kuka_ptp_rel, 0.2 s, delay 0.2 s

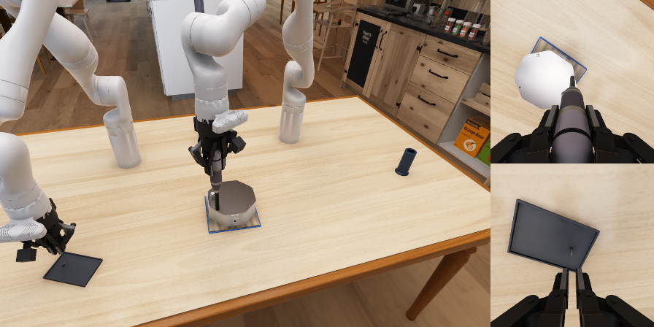R joints -11 39 10 100 -4 47 16, 476 -480 833, -11 -3 -99, -10 -99 4, 8. L joints 39 38 -13 67 8 75 -80, 451 -69 988, 0 0 -100, 48 -88 0, 32. Camera 1027 -170 1438, -76 24 -61, 28 96 2

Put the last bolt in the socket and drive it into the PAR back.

R: PTP_REL {A1 -0.79, A2 0.59, A3 -0.50, A4 2.16, A5 -1.87, A6 -4.18, A7 -0.59}
R: GRIP(9.0)
L: GRIP(22.4)
